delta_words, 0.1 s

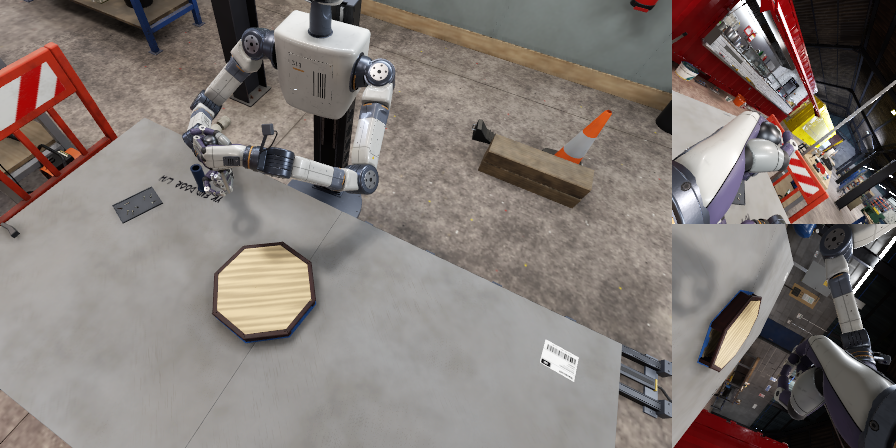R -332 856 640, -12 19 -97, 99 -2 -12, 0, tips 18 39 106, 19 51 108, 6 45 63, -10 43 56, -22 41 51. L -324 620 662, -73 -6 68, 67 14 73, 0, tips 36 -64 103, 19 -35 73, 5 -33 72, -9 -29 69, -21 -28 67. Base. Camera 1048, 4 84 54, 100 -5 0

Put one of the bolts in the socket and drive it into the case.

R right 0t501504499i500496498m500500500r500500500l500500500 L left 40 down 12 away 24 tipnear 1 cw 3t498490493i502492481m500490481r498489481l498487478 B500500500
